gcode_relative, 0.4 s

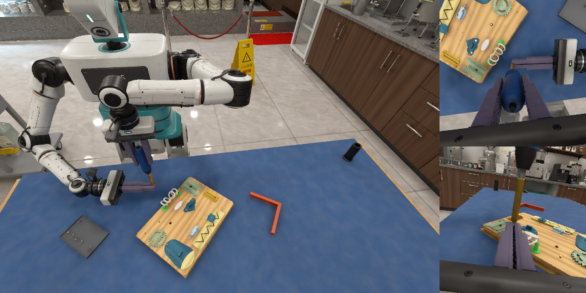R 359 50 85, 7 99 -8, 100 -7 0, 2. L 362 60 251, 0 0 -100, 2 -100 0, 32. Base. Camera 801 238 768, -67 12 -73, 15 99 2

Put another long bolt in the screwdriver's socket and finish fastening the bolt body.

T1 G91 G1 X-0.2 Y0.3 Z0.5 A0.0 B0.0 C0.0 S0.0
T2 G91 G1 X0.3 Y-0.1 Z-5.1 A0.0 B0.0 C0.0 S22.6
